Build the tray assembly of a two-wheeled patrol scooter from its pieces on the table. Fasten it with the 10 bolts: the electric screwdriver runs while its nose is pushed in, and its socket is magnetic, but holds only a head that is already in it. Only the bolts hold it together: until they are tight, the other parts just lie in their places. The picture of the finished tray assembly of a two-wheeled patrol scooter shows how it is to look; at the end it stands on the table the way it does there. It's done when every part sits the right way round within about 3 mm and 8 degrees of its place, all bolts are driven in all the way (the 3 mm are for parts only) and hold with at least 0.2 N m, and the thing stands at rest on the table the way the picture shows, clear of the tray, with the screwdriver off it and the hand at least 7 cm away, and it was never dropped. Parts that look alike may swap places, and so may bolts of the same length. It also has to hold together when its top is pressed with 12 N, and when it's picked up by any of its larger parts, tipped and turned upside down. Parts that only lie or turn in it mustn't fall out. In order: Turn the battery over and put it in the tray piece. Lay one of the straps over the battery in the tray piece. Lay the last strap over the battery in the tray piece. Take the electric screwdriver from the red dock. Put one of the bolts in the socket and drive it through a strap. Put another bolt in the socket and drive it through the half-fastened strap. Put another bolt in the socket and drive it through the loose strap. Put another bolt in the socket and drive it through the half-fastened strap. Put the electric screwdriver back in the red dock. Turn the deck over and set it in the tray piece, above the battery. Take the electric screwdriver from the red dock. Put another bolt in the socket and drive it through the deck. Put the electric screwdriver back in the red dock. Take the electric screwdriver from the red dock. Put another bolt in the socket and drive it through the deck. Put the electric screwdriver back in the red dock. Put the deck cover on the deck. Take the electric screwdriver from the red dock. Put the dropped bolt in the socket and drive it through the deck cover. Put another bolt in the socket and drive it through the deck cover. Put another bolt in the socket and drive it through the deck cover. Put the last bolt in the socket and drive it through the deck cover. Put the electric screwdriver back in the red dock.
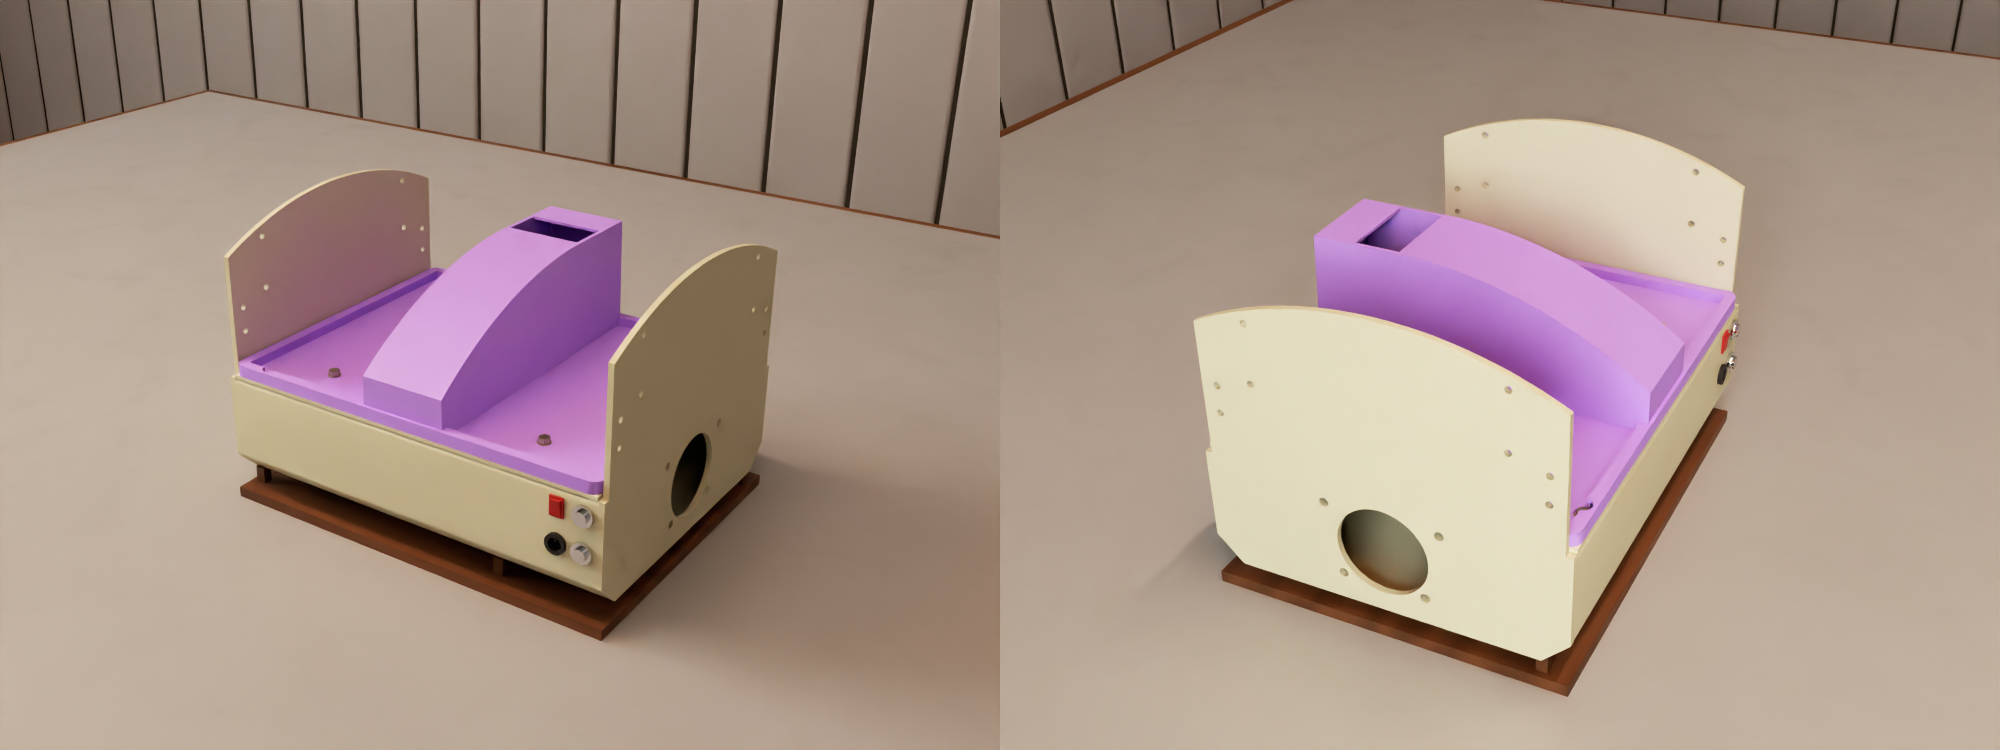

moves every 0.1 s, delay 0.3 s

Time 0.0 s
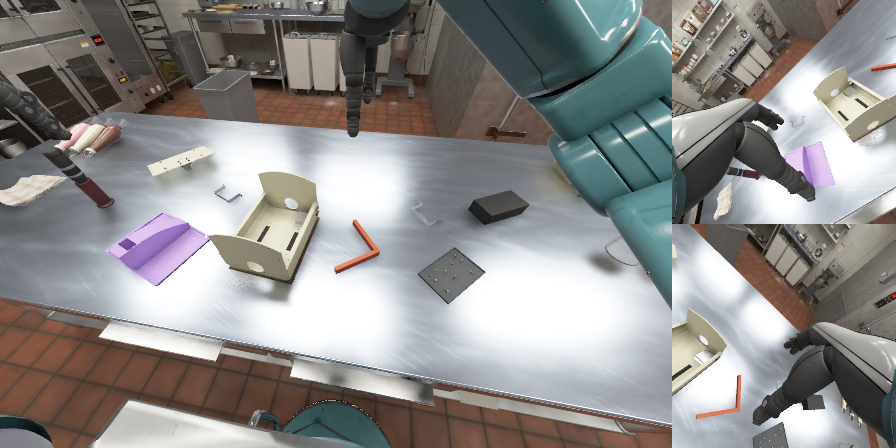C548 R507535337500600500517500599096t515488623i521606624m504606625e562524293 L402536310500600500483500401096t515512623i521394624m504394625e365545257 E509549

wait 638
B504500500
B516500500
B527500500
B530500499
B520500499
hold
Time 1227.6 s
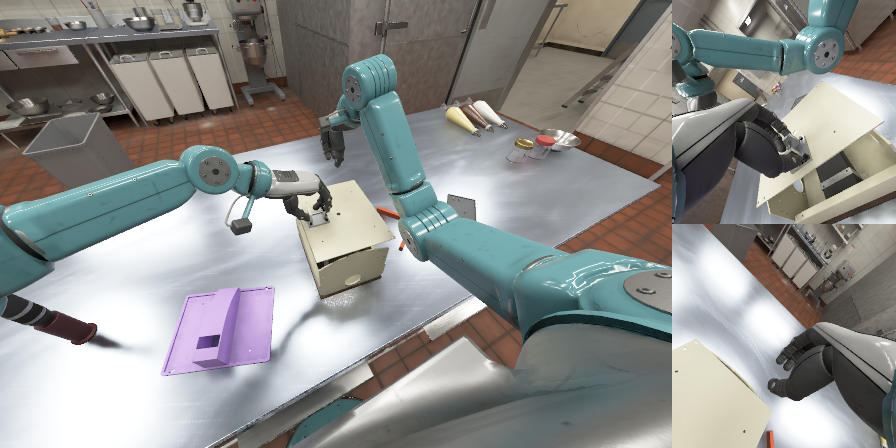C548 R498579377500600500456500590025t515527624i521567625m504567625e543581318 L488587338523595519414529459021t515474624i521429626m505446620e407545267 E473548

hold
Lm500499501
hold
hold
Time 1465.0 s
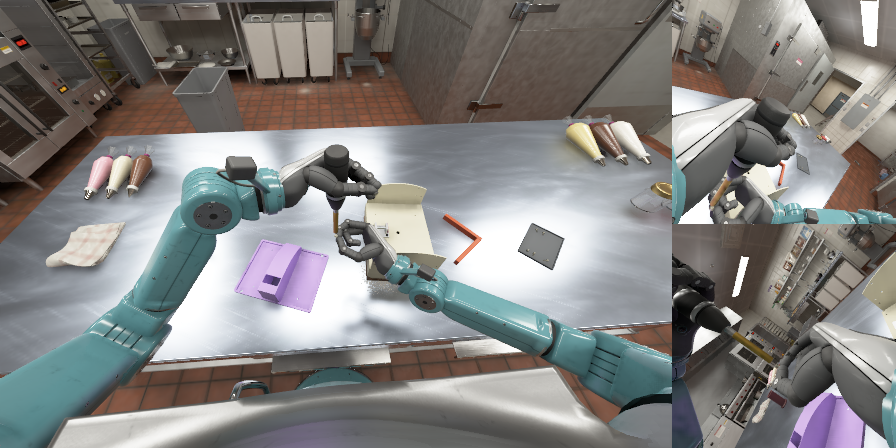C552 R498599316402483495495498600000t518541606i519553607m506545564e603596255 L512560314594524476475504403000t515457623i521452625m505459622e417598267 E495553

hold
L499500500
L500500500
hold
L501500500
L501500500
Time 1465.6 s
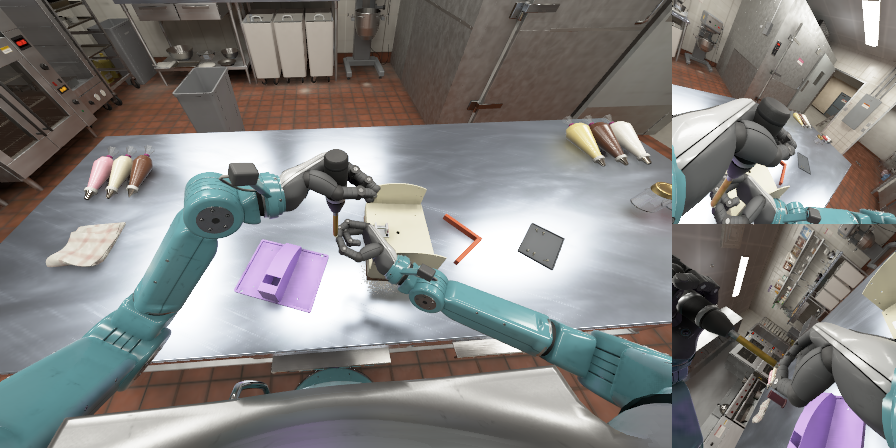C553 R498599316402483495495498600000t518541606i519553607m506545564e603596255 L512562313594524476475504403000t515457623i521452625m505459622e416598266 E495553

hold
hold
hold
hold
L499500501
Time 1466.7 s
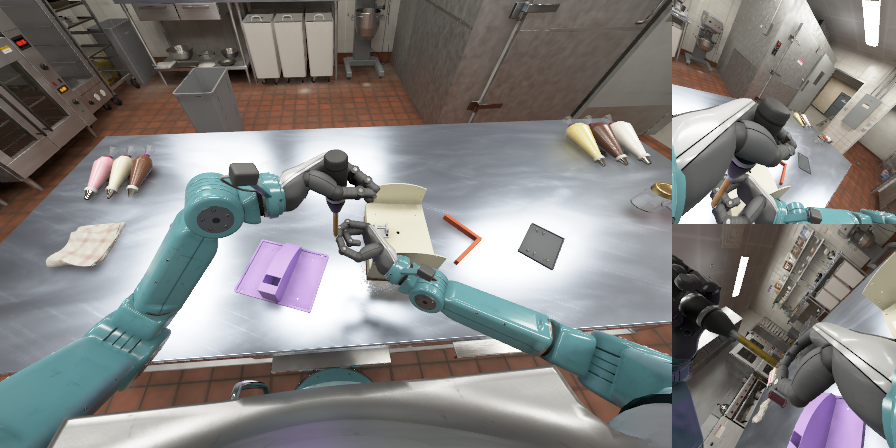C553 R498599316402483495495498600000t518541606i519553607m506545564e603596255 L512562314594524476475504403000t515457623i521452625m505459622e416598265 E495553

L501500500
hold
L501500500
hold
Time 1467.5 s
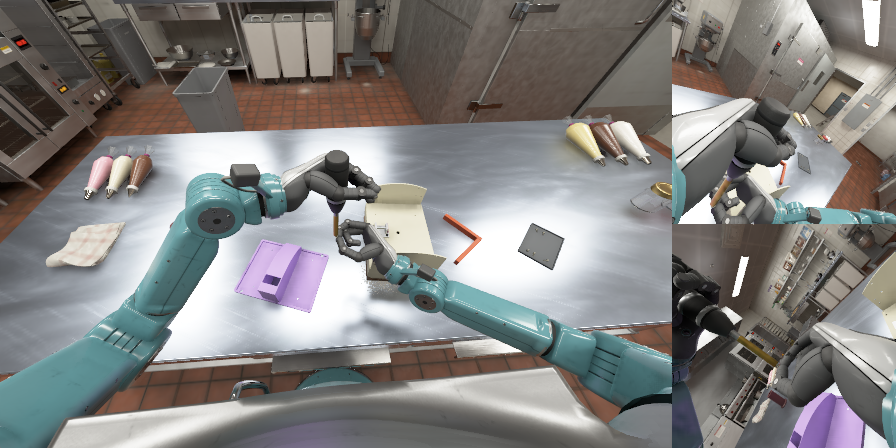C552 R498599316402483495495498600000t519541606i519553607m506545564e603596255 L513562314594524476475504403000t515457623i521452625m505459622e417599265 E495553

L499500499
L500500498
hold
L501499499
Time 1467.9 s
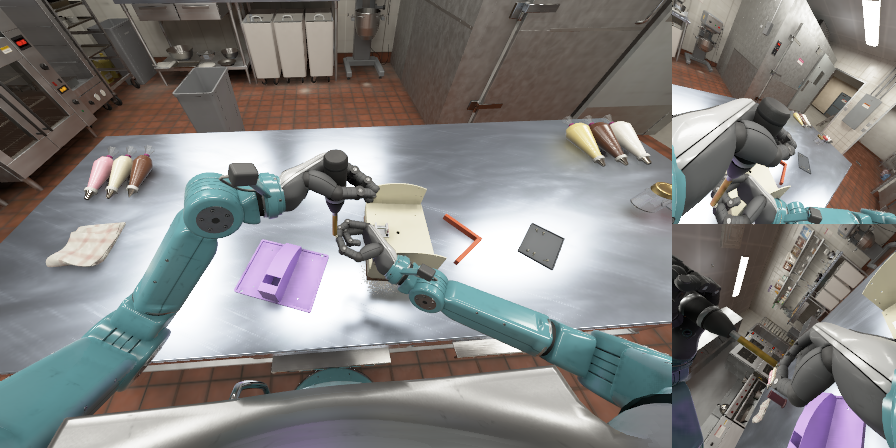C552 R498599316402483495495498600000t519541606i519553607m506545564e603596255 L512562314594524476475504403000t515457623i521452625m505459622e416598265 E495553

L502500500
L501500501
L501499501
L500494501
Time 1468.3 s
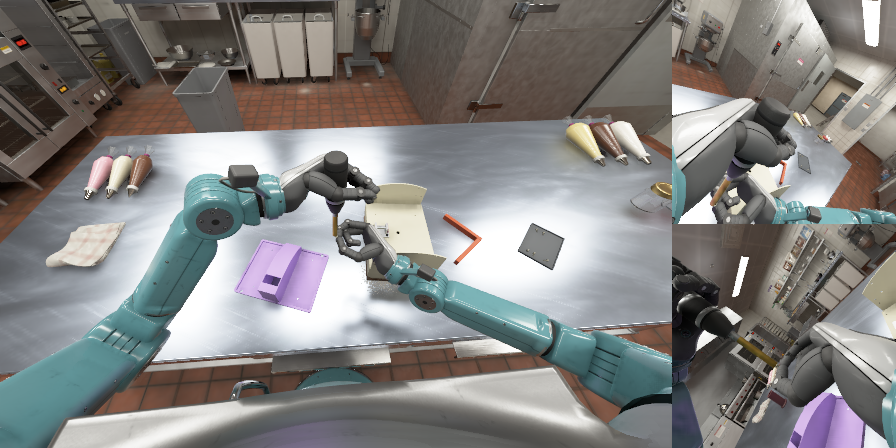C553 R498599316402483495495498600000t519541606i519553607m506545564e603596255 L512562313594524476475504403000t515457623i521452625m505459622e416599265 E495553

L501490500
L501487501
L501488502
L501493502
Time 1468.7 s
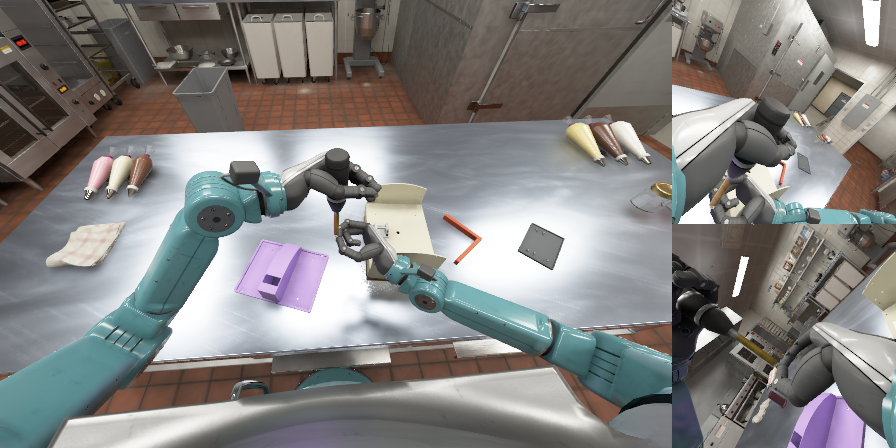C553 R498599316402483495495498600000t519541606i519553607m506545564e603596255 L513561314594524476475504403000t515457623i521452625m505459622e417598266 E495553

hold
hold
hold
hold
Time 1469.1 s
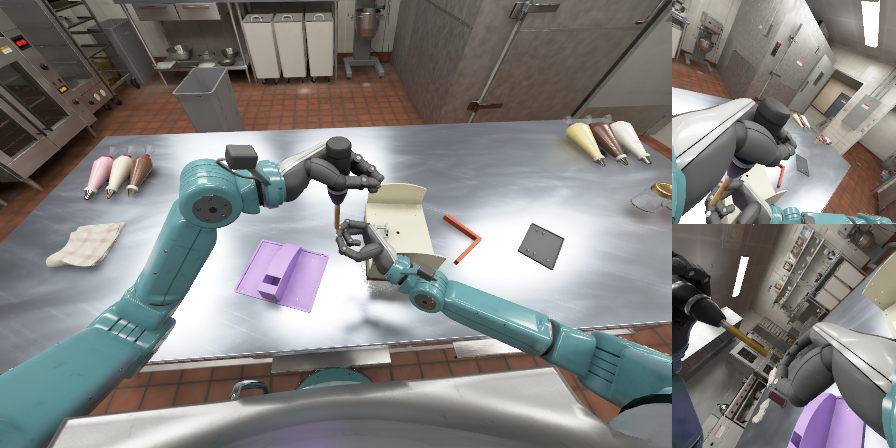C553 R498599316402483495495498600000t519541606i519553607m506545564e603596255 L513557314594524476475504403000t515457623i521452625m505459622e418597269 E495553

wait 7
Rt501504497
hold
hold
hold
hold
hold
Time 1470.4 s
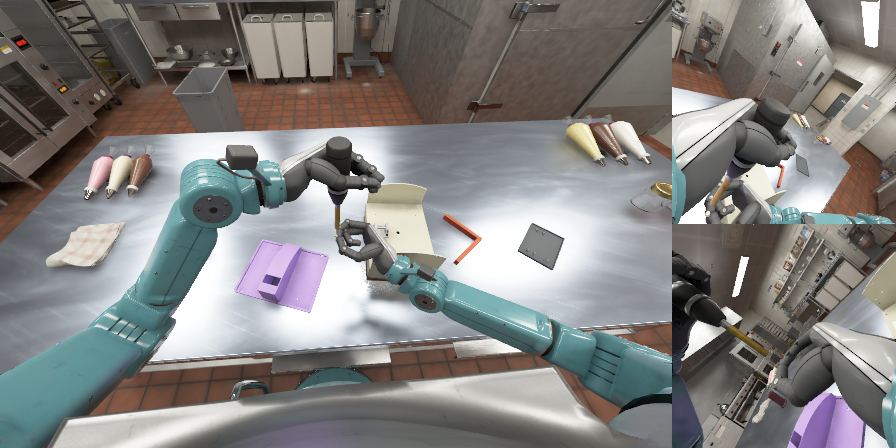C553 R498599316402483495495498600000t519541606i519553607m506545564e603596255 L513557314594524476475504403000t515457623i521452625m505459622e418597269 E495553

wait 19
Rt500504497
hold
hold
hold
hold
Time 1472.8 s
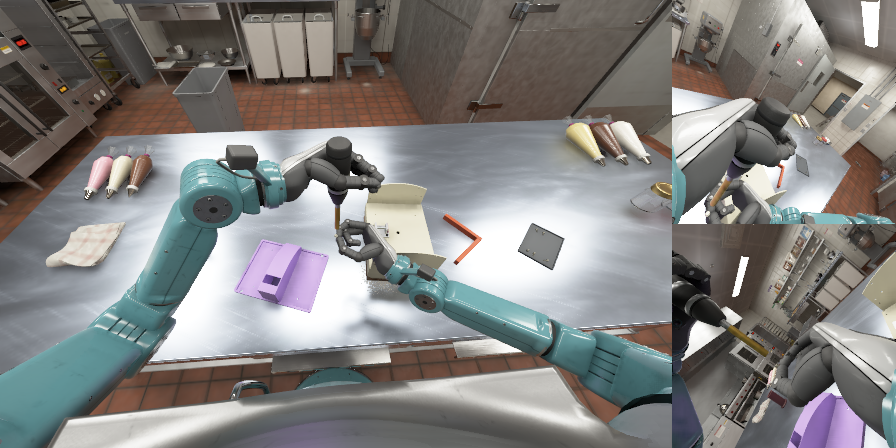C553 R498599316402483495495498600000t519541606i519553607m506545564e603596255 L513557314594524476475504403000t515457623i521452625m505459622e418597269 E495553

hold
hold
hold
hold
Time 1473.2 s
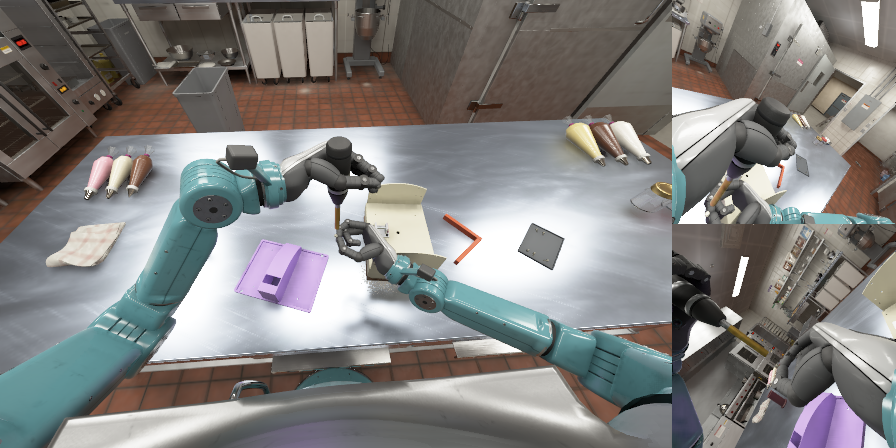C553 R498599316402483495495498600000t519541606i519553607m506545564e603596255 L513557314594524476475504403000t515457623i521452625m505459622e418597269 E495553

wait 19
Lt512469483
hold
hold
hold
R500500500500500502500
R500500500500500505500
R499500500500500506500
R498500499500500507500
R498500499500500507500
R499500499500500507500
R499500500500500506500
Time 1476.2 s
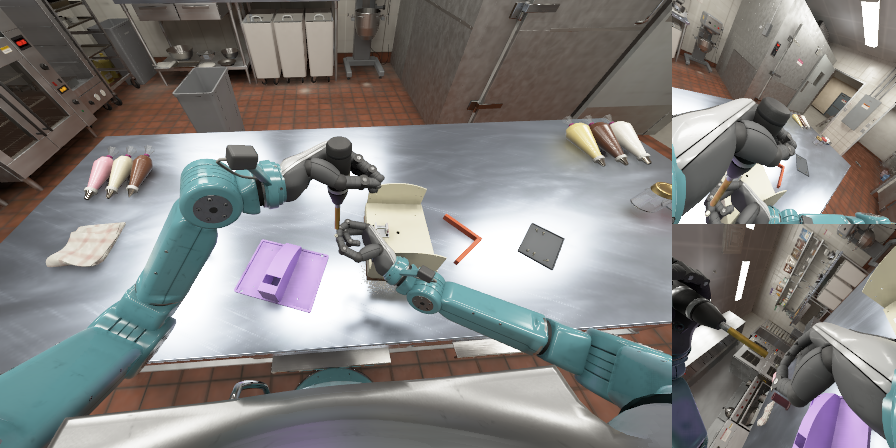C553 R498599316402479495495498600000t519541606i519553607m506545564e602596256 L513557314594524476475504403000t515457623i521452624m505460622e418597269 E495553

R499500499500500505500
R500500499500500504500
hold
hold
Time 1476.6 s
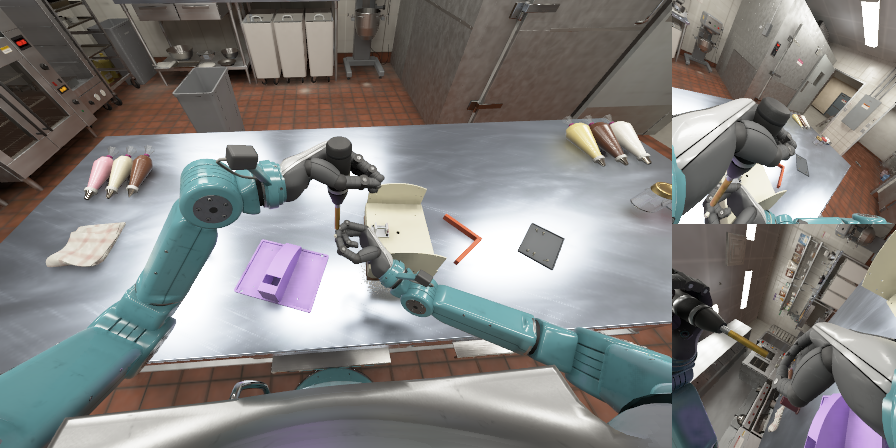C553 R497599316405468495495497600000t519541606i519553607m506545564e600597257 L513557314594524476475504403000t515457623i521452624m505460622e418597269 E495553

hold
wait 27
Ri500499500
hold
hold
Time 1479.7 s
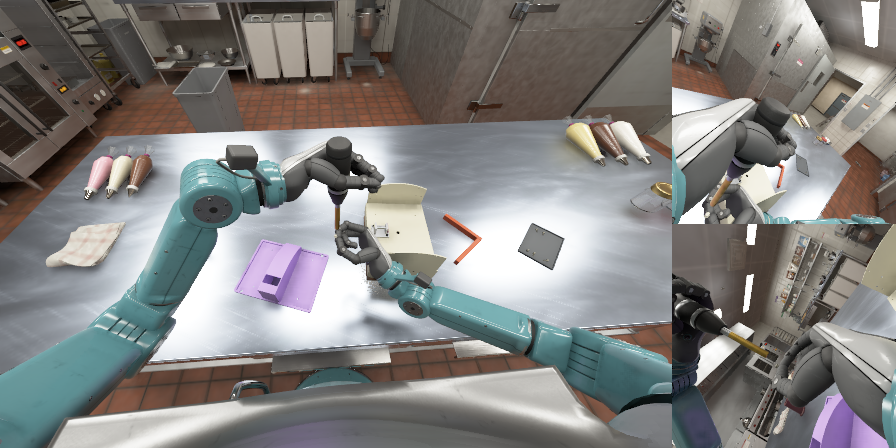C553 R497599316407465495495497600000t519541606i519553607m506545564e599598257 L513557314594524476475504403000t515457623i521452624m505460622e418597269 E495553

Ri500498499
hold
Rt500501500i501497498
hold
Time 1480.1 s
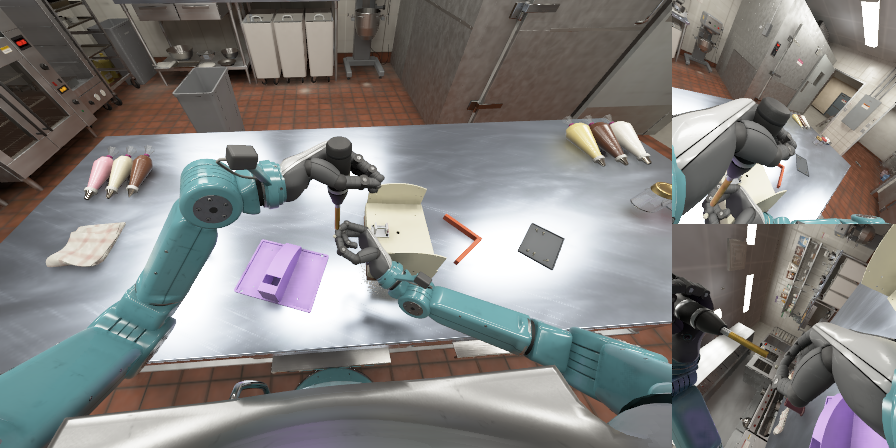C553 R497599316407465495495497600000t518542605i519554608m506545564e599598257 L513557314594524476475504403000t515457623i521452624m505460622e418597269 E495553

hold
hold
hold
hold
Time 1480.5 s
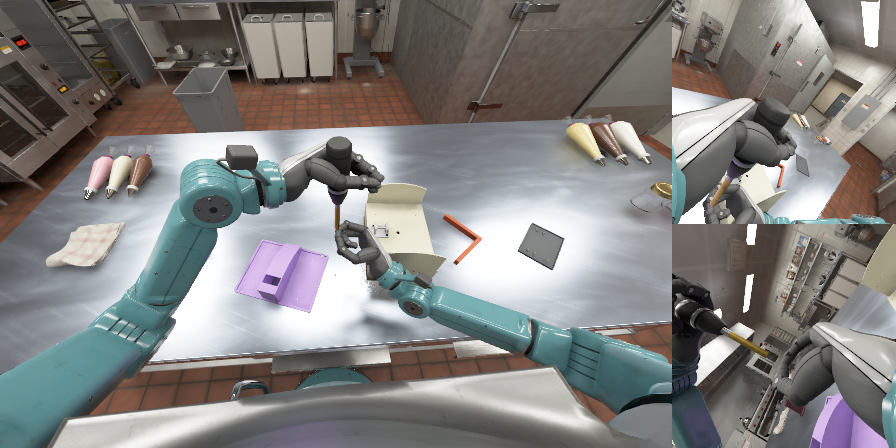C553 R497599316407465495495497600000t519542605i519553607m506545564e599598257 L513557314594524476475504403000t515457623i521452624m505460622e418597269 E495553

hold
hold
hold
hold
hold
hold
hold
hold
hold
hold
hold
hold
Lt512468482
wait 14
L499500499
L498505497500499500500
L500499500500500501500
hold
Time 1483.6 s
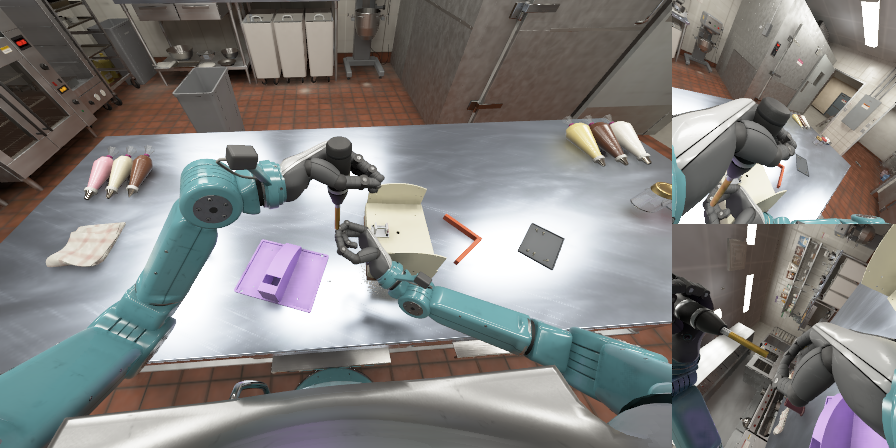C553 R497599316407465495495497600000t519542605i519553607m506545564e599598257 L513557314594524476475504403000t515457623i521452624m505460622e418597269 E495553

hold
hold
hold
hold
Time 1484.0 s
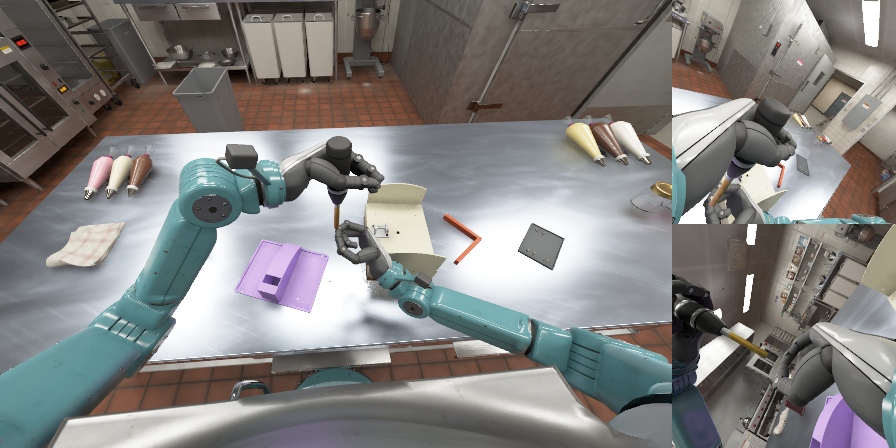C553 R497599316407465495495497600000t519542605i519553607m506545564e599598257 L513557314594524476475503403000t515457623i521452624m505460622e418597269 E495553

hold
hold
hold
hold
hold
hold
hold
hold
hold
hold
hold
hold
hold
hold
Li496533477
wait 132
R503501499m500500501
R511503495t499499500i499500499m500499503
R517503492500500499500t499494501i499505500m500499507
R517495491500500494500t499492501i499507500m500499507
R514484493501500488500
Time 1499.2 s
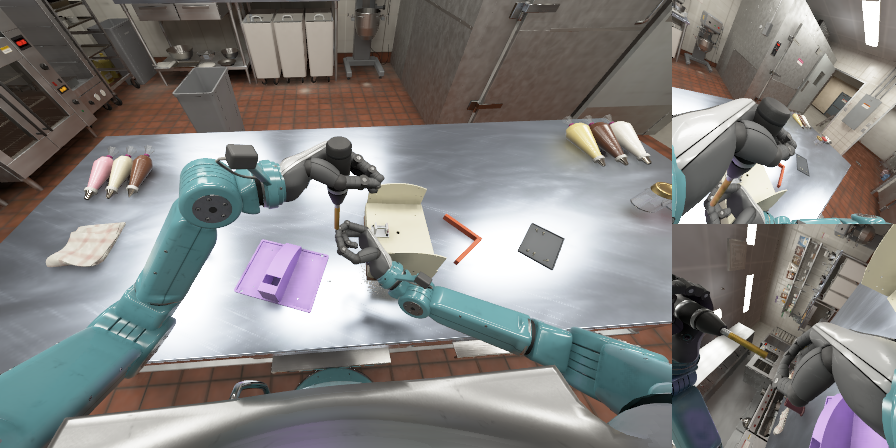C553 R498599316407465495495497600000t519542605i519553607m506545564e599598257 L513557314594524476475503403000t515457623i521452625m505460622e418597269 E495553

R512471499501500480500
R514465506501500474500m500500502
R522472514502499471500m500500502
R529485522502499470500
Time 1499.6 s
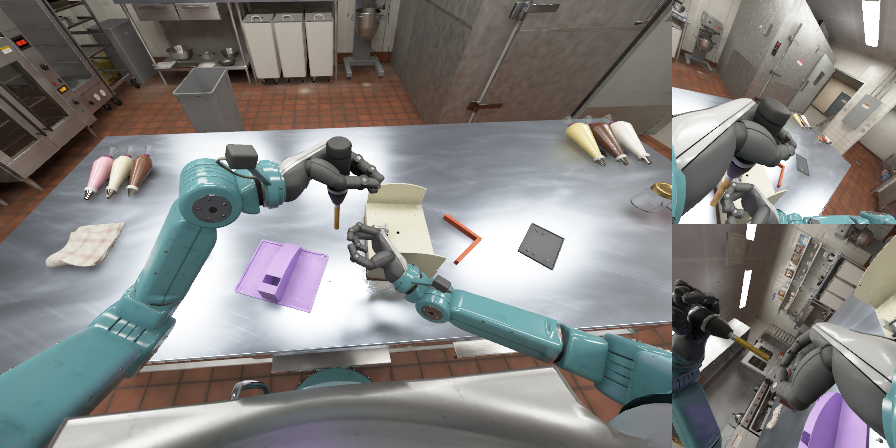C553 R504597312404473495495497600000t517536606i518559607m506543572e608592253 L513557314594524476475504403000t515457623i521452625m505460622e418597269 E495553

R533494528502500470500
R535498529502500470500
R536496528502500470500
R536495528502500471500
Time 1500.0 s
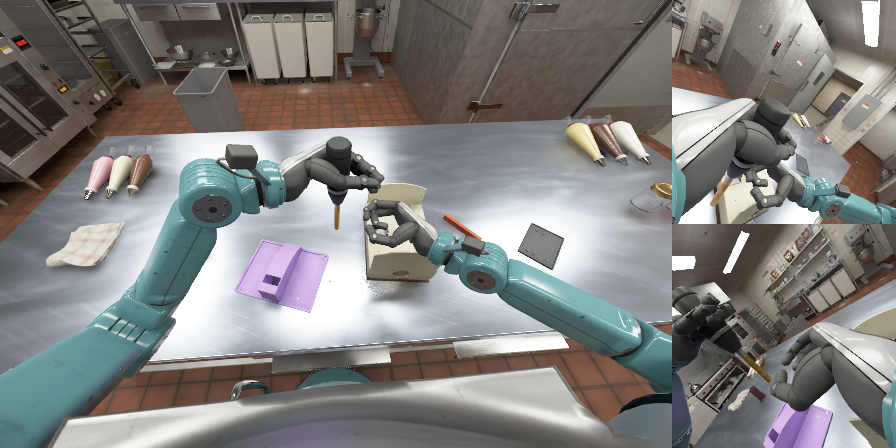C552 R513587318401515494494498600002t517534606i518560607m506543574e618583251 L513557314594524476475504403000t515457623i521452625m505460622e418597269 E495553

R535495529502500471500
R534495529502500470500
R535495528502500470500
R534497527502500470500
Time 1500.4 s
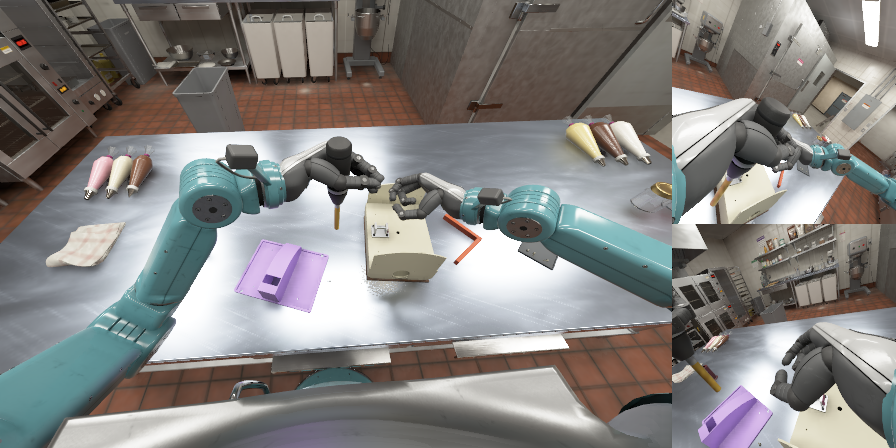C552 R529587330417556495493498600002t517534606i518560607m506543574e625566259 L513557314594524476475504403000t515457623i521452625m505460622e418597269 E495553

R531501527502501470500
R524508523501501470500
R514520515501500471500
R506528508502500474500
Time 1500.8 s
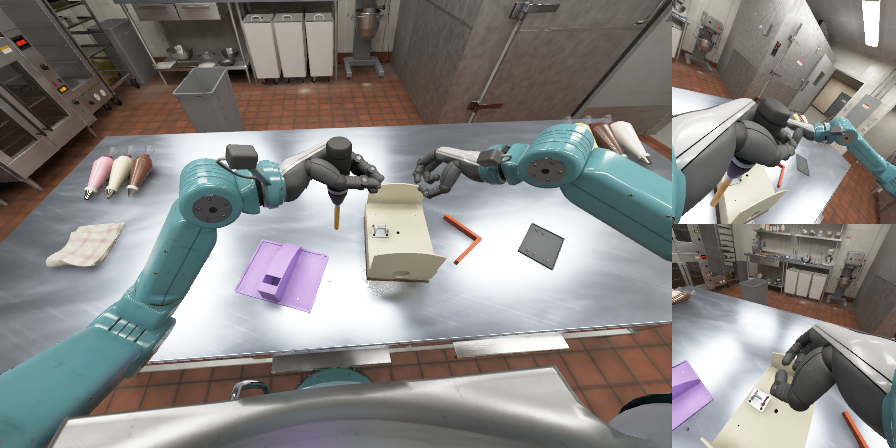C553 R544587341444583497492499600002t517534606i518560607m506543574e623561268 L513557314594524476475503403000t515457623i521452625m505460622e418597269 E495553

R500528504502500480500
R498521501502500486500
R498511500
hold
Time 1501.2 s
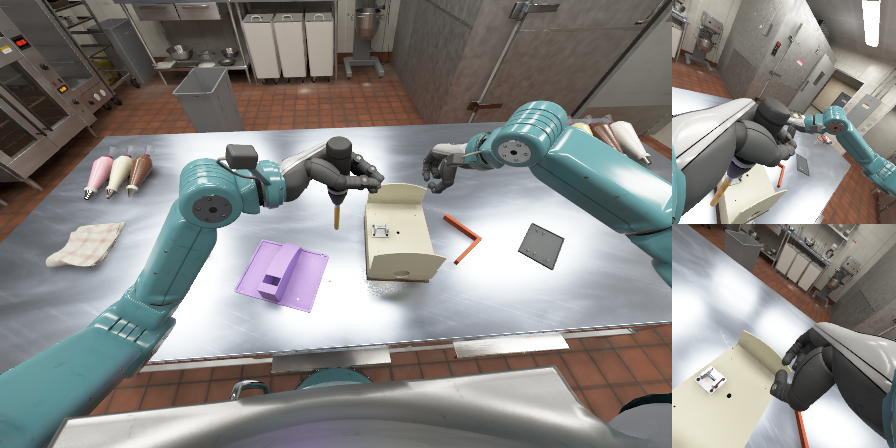C553 R554595350488599499492500600002t517534606i518560607m506543574e616563278 L513557314594524476475503403000t515457623i521452625m505460622e418597269 E495553

R500500500500500500500
hold
hold
hold
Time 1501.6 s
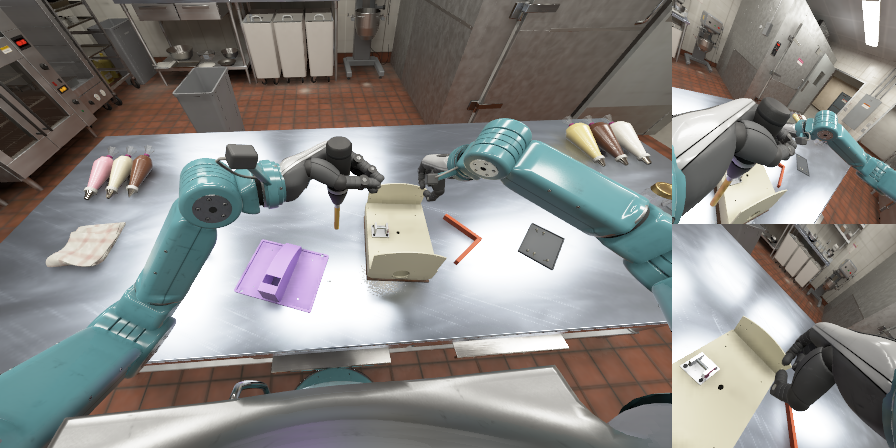C552 R554600350500600500492500600002t517534606i518560607m506543574e613565281 L513557314594524476475504403000t515457623i521452625m505460622e418597269 E495553

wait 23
B500499500
B500493500
B500481500
B500467499
R503501500 B499454499
B499446499
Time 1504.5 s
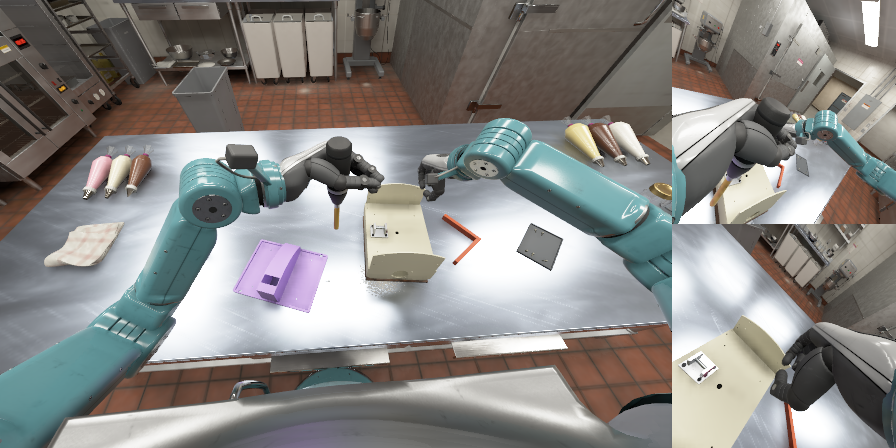C552 R554600350500600500492500600002t517534606i518560607m506543574e614565281 L513557314594524476475504403000t515457623i521452625m505460622e419597269 E495553

B500442499
B500440499
B499442499
B499448499
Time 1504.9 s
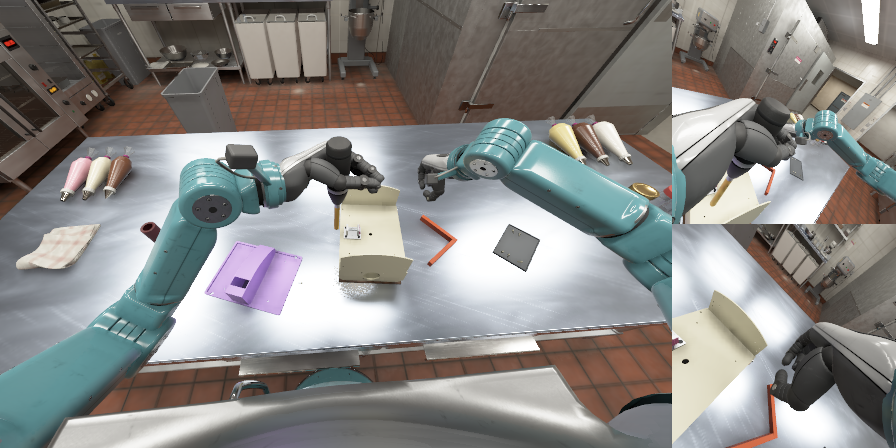C552 R554600350500600500492500600002t517534606i518560607m506543574e610565281 L513557314594524476475504403000t515457623i521452625m505460622e415597269 E495553

B500457499
B500468499
B500481499
hold
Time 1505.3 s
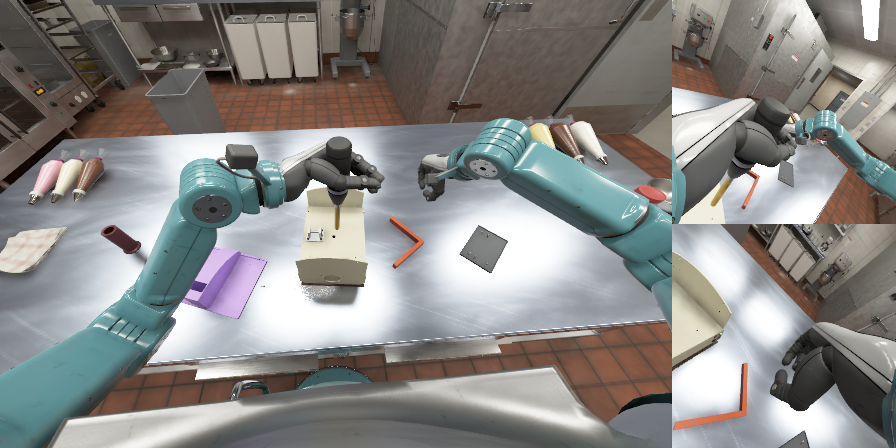C552 R554600350500600500492500600002t517534606i518560607m506543574e612565281 L513557314594524476475503403000t515457623i521452625m505460622e417597269 E495553

hold
hold
hold
hold
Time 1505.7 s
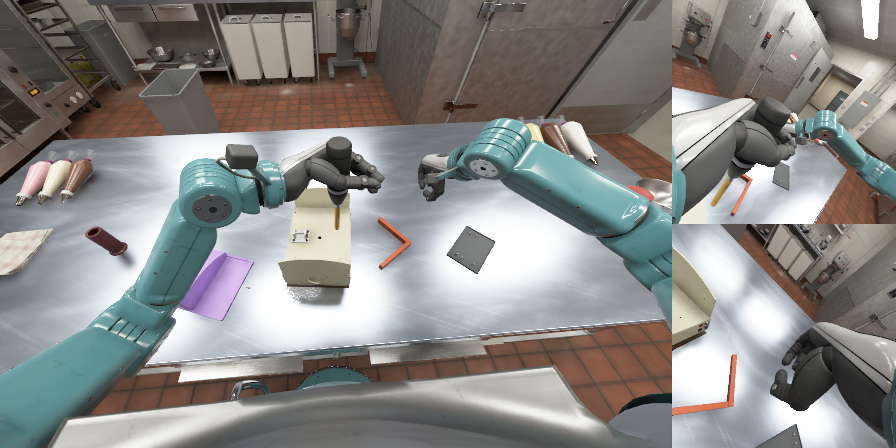C552 R554600350500600500492500600002t517534606i518560607m506543574e613565281 L513557314594524476475503403000t515457623i521452625m505460622e418597269 E495553

hold
hold
hold
hold
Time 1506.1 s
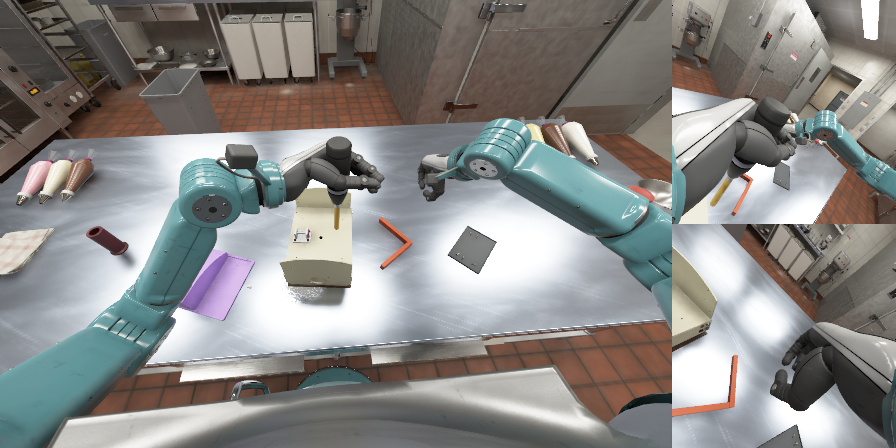C552 R554600350500600500492500600002t517534606i518560607m506543574e613565281 L513557314594524476475503403000t515457623i521452625m505460622e418597269 E495553

hold
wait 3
E491499
E466496
E432493
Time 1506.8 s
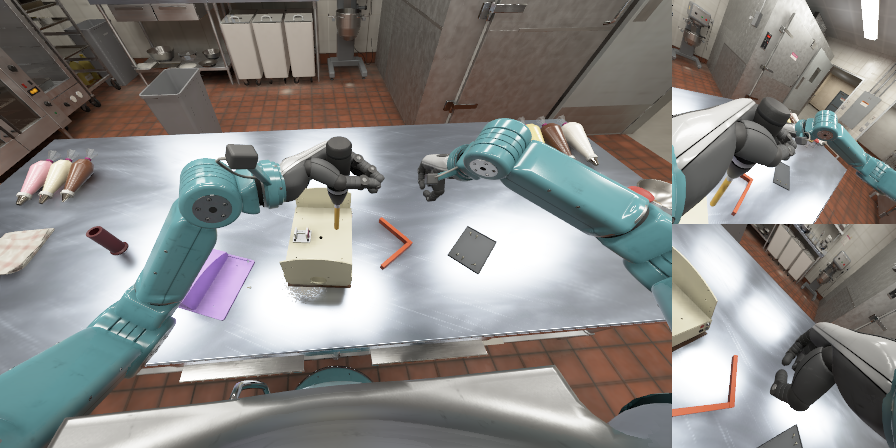C553 R554600350500600500492500600002t517534606i518560607m506543574e613565281 L513557314594524476475503403000t515457623i521452625m505460622e418597269 E495553

E402490
E383488
E382488
E399490
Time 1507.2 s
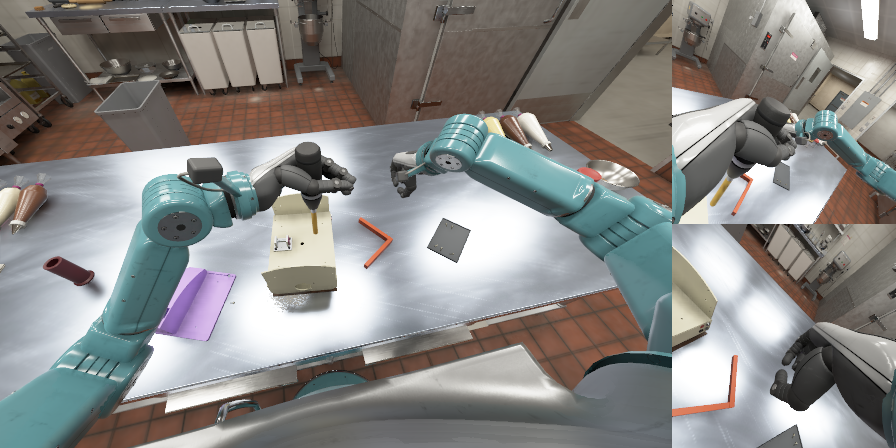C552 R539600356500600500480500598002t517534606i518560607m506543574e606565294 L503558315596524488487503401000t515457623i521452625m505460622e414597259 E488552

E431493
hold
hold
hold
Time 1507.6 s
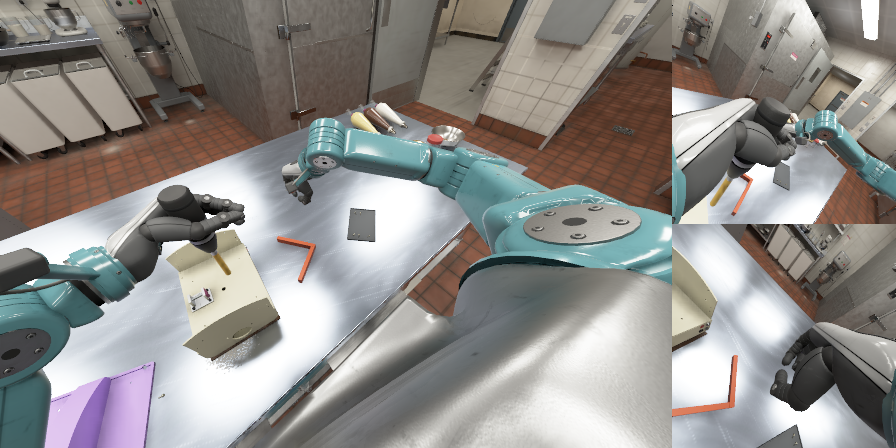C549 R470601358500600500432500574002t517534606i518560607m506543574e559566340 L459559305589524539540503408000t515457623i521452625m505460622e412598211 E457549

hold
hold
hold
hold
hold
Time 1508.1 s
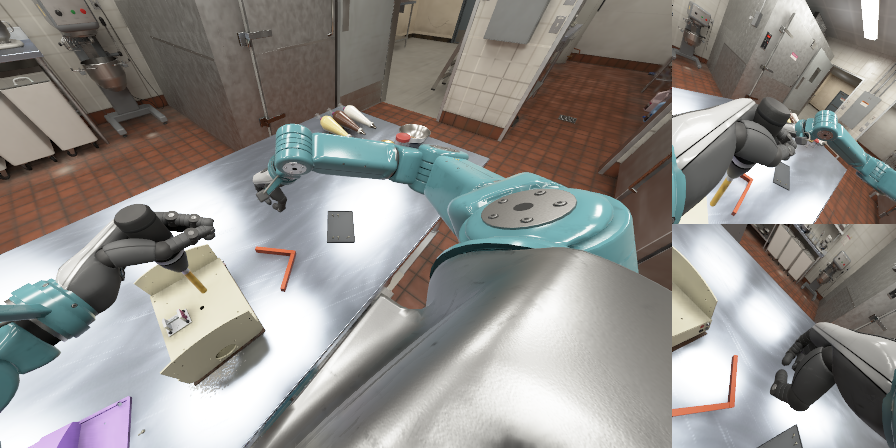C548 R459602355500600500426500568002t517534606i518560607m506543574e549566345 L453559301585524546547503412000t515457623i521452625m505460622e414598204 E452548

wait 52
R501500500500499500500
R504503501499494500500
R508506502497487500500
R512510504496480500500
R515513505495474500500
R516513506494472500500
R515512506494471500500
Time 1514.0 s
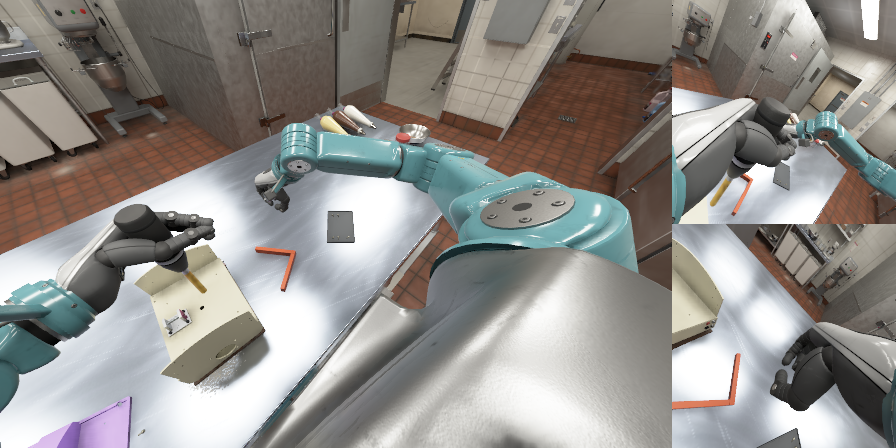C548 R460602356500600499422501563002t517534606i518560607m506543574e553565345 L453559301585524546547503412000t515457623i521452625m505460622e414598204 E452548

R514512506494470501500
R515513505494470501500
R515514504494470500500
R516515503494470500500
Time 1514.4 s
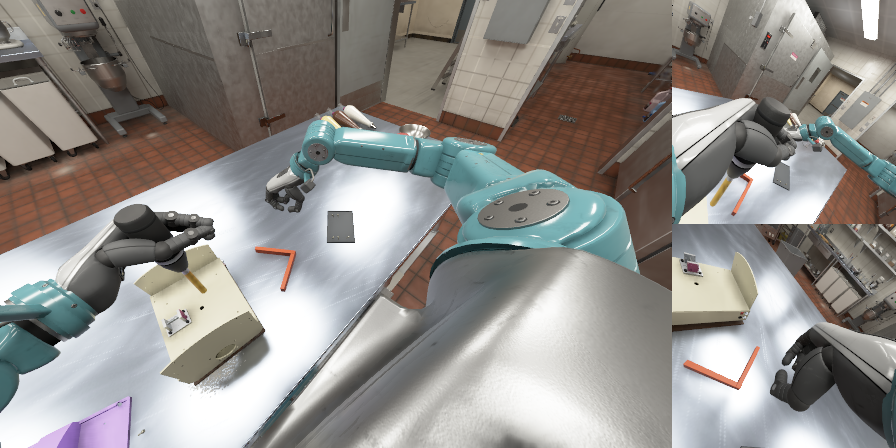C548 R467608358503600491403505524002t517534606i518560607m506543574e560562344 L453559301585524547547504412000t515457623i521452625m505460622e414598204 E452548

R515514503495470500500
R515514504495470500500
R514514505495470499500
R515514504495470498500
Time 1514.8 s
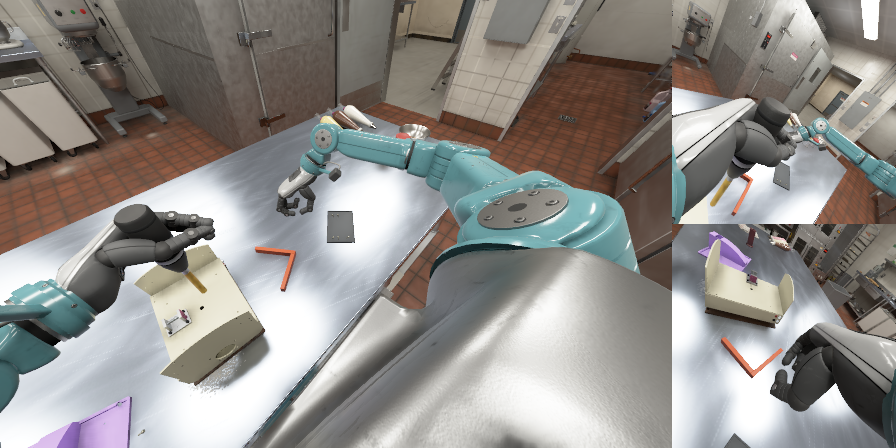C548 R474614359508598484402504480002t517534606i518560607m506543574e557565344 L453559301585524547547503412000t515457623i521452625m505460622e414598204 E452548

R514513503496470497500
R514512503498470496500
R514512503499470495500
R515512502500470494500
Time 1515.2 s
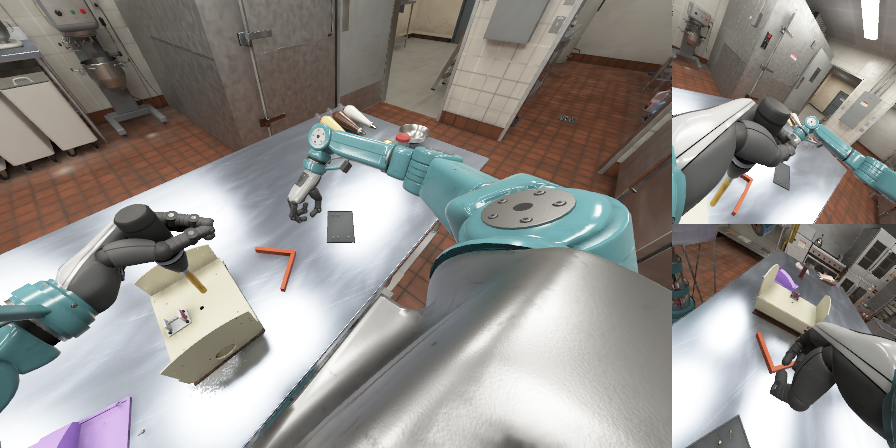C548 R481620361516597481420501440002t517534606i518560607m506543574e545568345 L453559301585524547547503412000t515457623i521452625m505460622e414598204 E452548

R515513502501470493500
R515513502501470493500
R515514502501470493500
R514514502501470493500
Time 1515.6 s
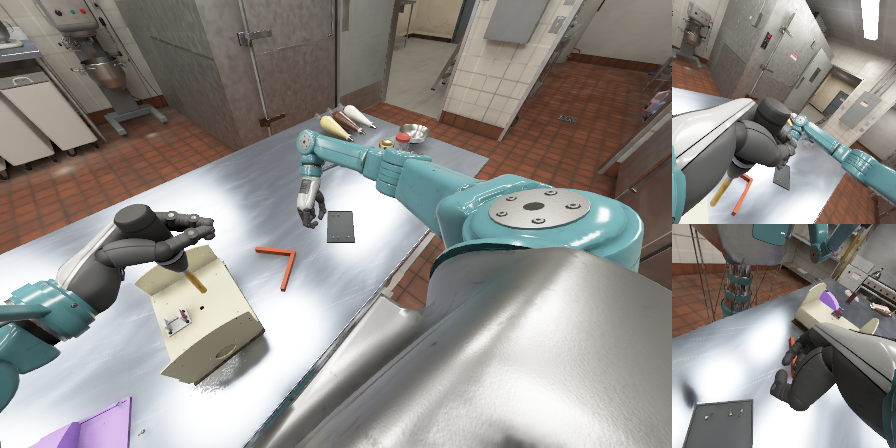C548 R486625362527595486449502414002t517534606i518560607m506543574e531568344 L453559301585524547547503412000t515457623i521452625m505460622e414598204 E452548

R514513503500470494500
R515513504500470494500e493498499
R515513503500470494500
R516513502500471494500e503497502
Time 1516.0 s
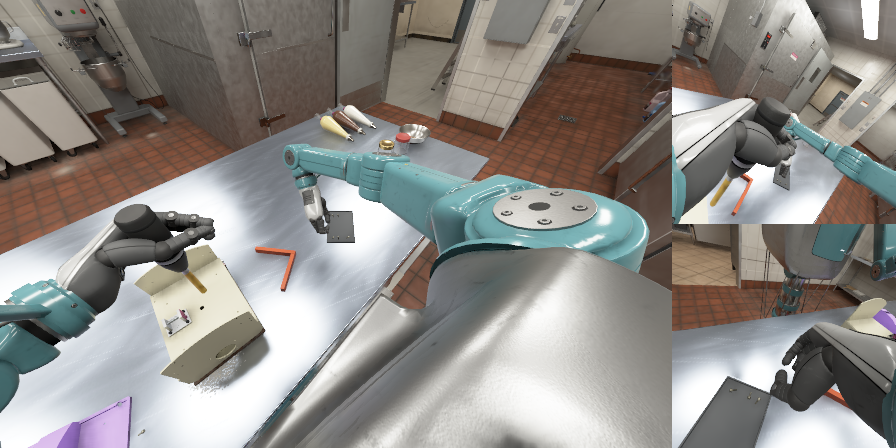C548 R494631364539592503497505400002t517534606i518560607m506543574e522569342 L453559301585524547547503412000t515457623i521452625m505460622e414598204 E452548

R515514500500473495500e504496503
R513513500500477495500
R508515500500486497500
R503517500500494499500
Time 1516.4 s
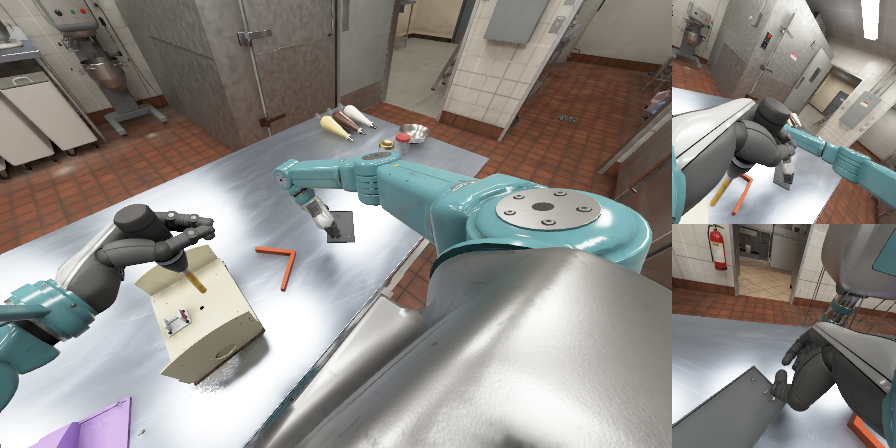C548 R501637365542588521540503409002t517534606i518560607m506543574e521568342 L453559301585524546547503412000t515457623i521452625m505460622e414598204 E452548

R501512500
hold
hold
hold
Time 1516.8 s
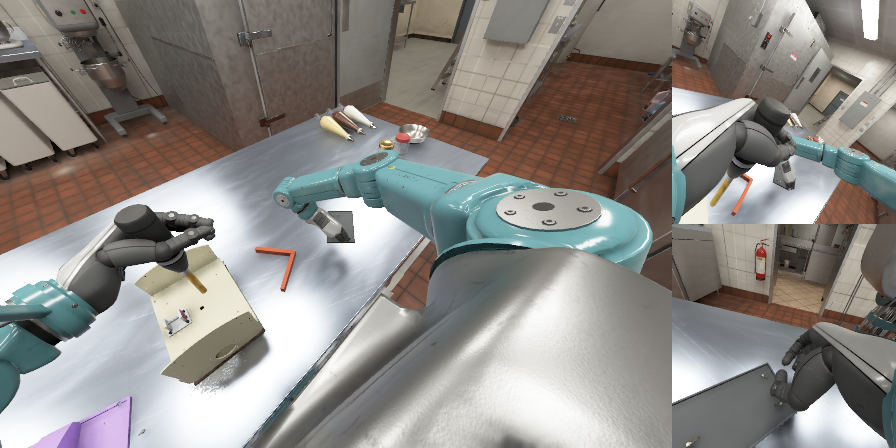C548 R504643366540586530560500420002t517534606i518560607m506543574e521570342 L453559301585524546547503412000t515457623i521452625m505460622e414598203 E452548

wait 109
R500500501
R502501502498501503500
R504502503496502506500
R506503504495502507500
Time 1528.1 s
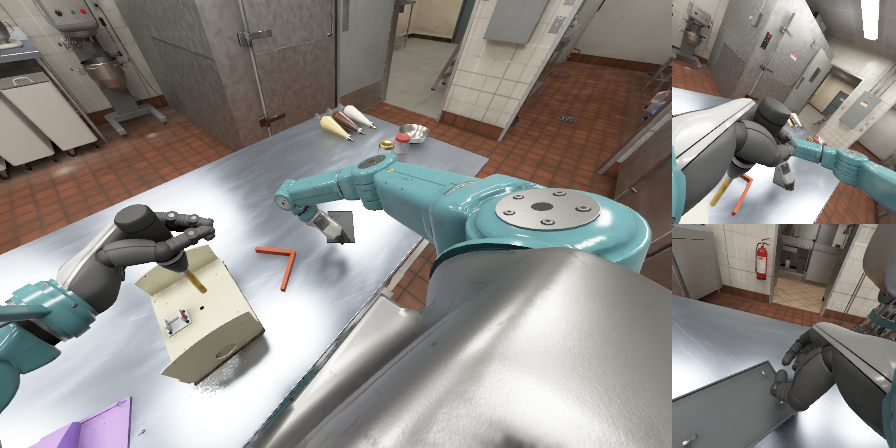C548 R504645366540586531560500420002t517534606i518560607m506543574e521570341 L453559301585524546547503412000t515457623i521452625m505460622e414598203 E452548

R506503504494502507500
R507503504494503508500
R507503504495503508500
R506503504495503508500
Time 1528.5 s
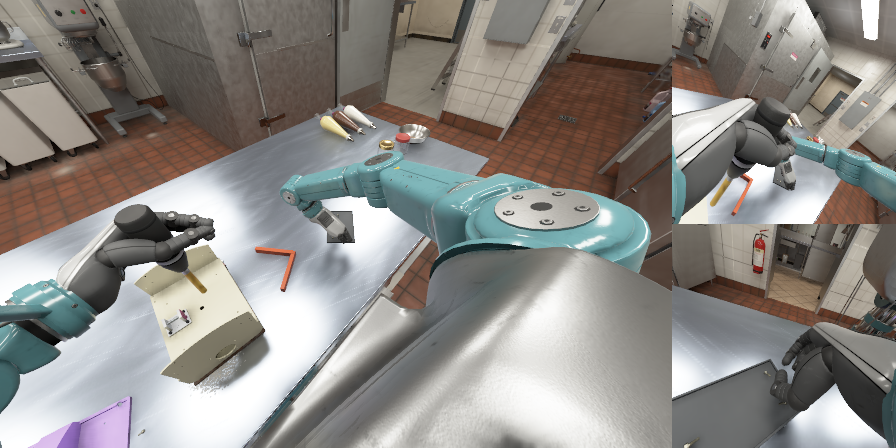C548 R506646367533591525558500419002t517534606i518560607m506543574e524570342 L453559301585524546547504412000t515457623i521452625m505460622e414598203 E452548

R506503504495502508500
R506504504495502507500
R505506503496502506500
R502509502497501504500
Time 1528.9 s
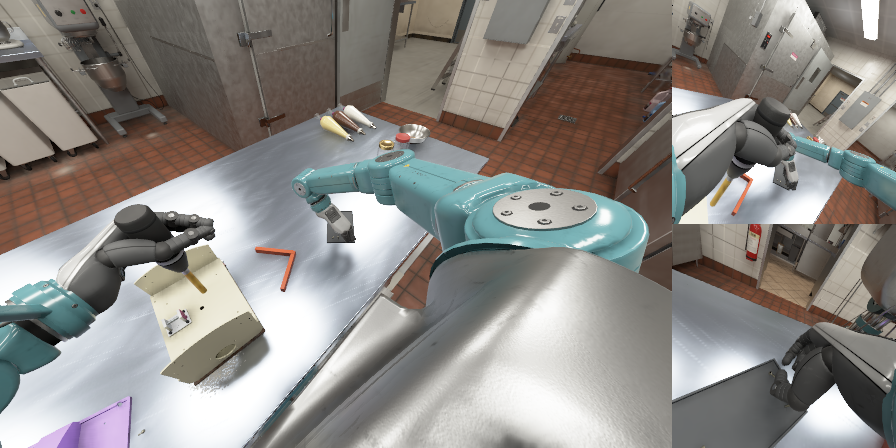C548 R508647369523596516555500416002t517534606i518560607m506543574e529569343 L453559301585524546547503412000t515457623i521452625m505460622e414598203 E452548

R501512502
hold
R500503500
hold
